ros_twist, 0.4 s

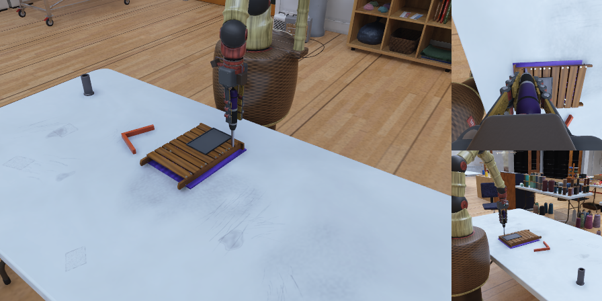R 483 222 166, 2 2 -100, 100 -7 2, 29. Base. Camera 1415 891 828, -65 -49 -58, -60 80 0

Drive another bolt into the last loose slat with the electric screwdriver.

twist: {linear: {x: 0.001, y: 0.001, z: 0.024}, angular: {x: 0.00, y: 0.00, z: 0.00}}
gripper: {position: 0.000}
cmd_vel: {linear: {x: 0.000, y: 0.000}, angular: {z: 0.000}}
